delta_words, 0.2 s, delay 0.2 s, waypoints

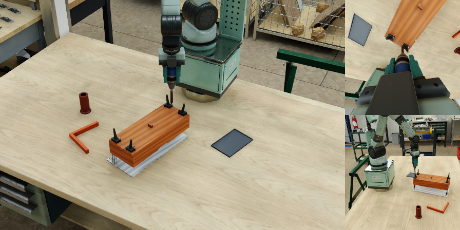R -2 988 1527, 0 100 0, -100 0 -3, 37. Camera 1239, 0 61 80, 100 0 0

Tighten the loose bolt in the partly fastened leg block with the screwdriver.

R down 6 away 1 tipaway 0 close 10
